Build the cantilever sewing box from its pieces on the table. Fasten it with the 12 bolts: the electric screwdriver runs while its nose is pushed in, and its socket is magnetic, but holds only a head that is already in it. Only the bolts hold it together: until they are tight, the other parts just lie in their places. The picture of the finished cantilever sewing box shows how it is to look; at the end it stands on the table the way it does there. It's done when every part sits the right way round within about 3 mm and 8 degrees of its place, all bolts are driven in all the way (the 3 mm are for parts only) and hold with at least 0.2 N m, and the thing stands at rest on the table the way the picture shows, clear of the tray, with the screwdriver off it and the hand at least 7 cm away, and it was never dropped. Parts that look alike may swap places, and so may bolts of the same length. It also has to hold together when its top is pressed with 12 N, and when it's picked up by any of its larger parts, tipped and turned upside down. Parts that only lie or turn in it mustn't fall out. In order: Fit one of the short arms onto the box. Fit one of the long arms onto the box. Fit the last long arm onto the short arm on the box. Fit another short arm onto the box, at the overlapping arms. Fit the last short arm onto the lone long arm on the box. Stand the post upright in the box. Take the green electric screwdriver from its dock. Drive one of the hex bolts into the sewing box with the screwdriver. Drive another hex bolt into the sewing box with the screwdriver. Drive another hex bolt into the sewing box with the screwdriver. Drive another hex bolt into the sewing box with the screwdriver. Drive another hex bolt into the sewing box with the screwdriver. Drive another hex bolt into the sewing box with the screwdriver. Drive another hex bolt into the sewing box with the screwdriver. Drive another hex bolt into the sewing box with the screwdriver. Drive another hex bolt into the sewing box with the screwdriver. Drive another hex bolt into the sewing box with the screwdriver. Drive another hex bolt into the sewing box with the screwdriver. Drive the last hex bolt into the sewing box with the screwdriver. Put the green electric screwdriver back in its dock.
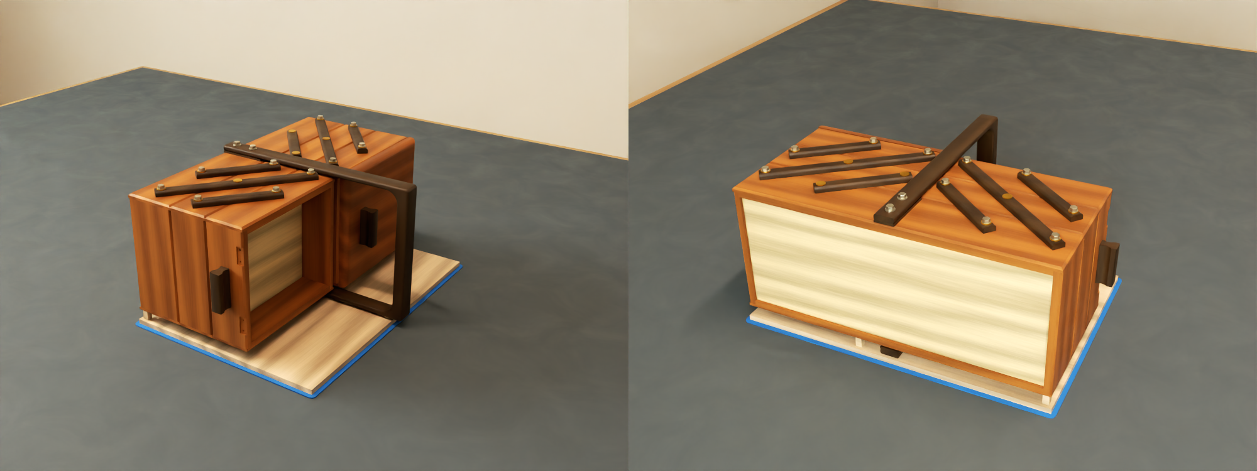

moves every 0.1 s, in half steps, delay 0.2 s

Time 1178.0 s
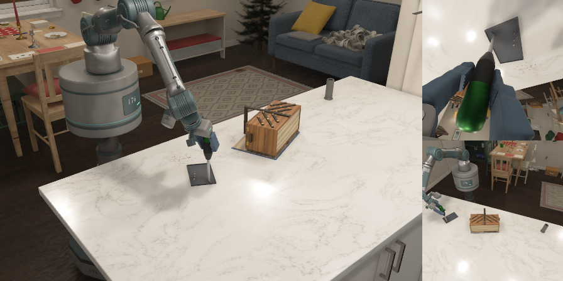C528 R492691602525585547412500547036e434575631

R504476508500526500500
R503482510501538498500
R503484512501548498500
R506484512501552498500
R508482513498554499500
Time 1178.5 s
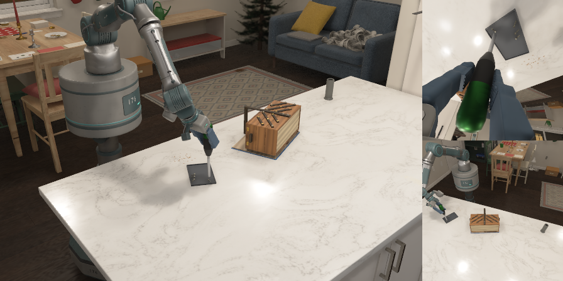C528 R494688604537584539427500568036e431566634

R507484510498552499500
R506486509500546500500
R504492508501536498500
R502502507501526498500
R500506507500514500500
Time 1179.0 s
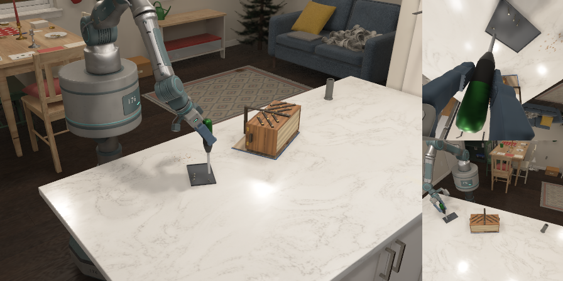C528 R496685606550584521462500592036e429556640

hold
hold
hold
hold
hold
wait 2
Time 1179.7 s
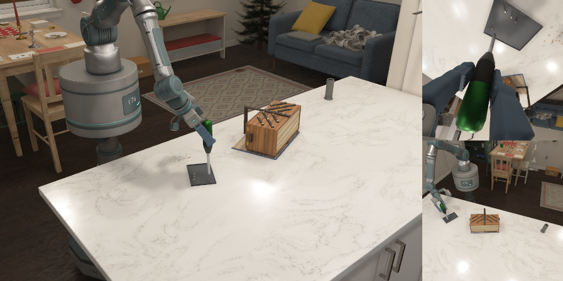C528 R496687606551584518467500595036e430555640

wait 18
R499498502
R496502495
R497508488
R496510485498502499500
R497514488
R496512492
R497510498
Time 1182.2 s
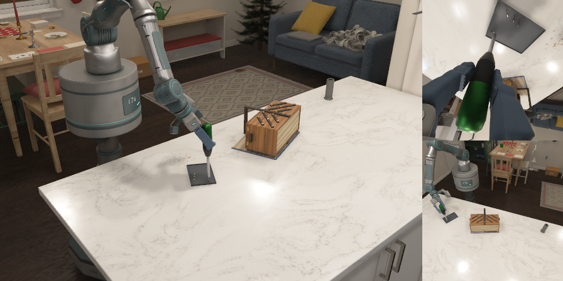C528 R496690603552584517468500595036e430558638

hold
hold
R498498503
hold
hold
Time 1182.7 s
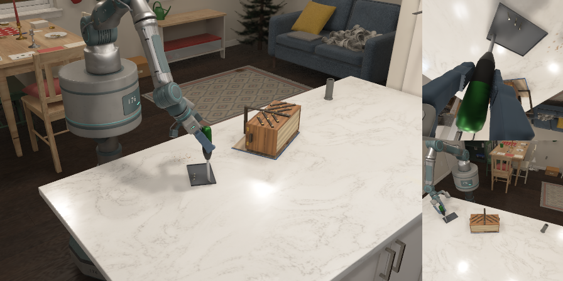C528 R495692603552584517468501595036e430560637

hold
R498498503500496500500
R496498505500484500500
R495498504500472500500
R492498501500460500500
R491498498500452500500
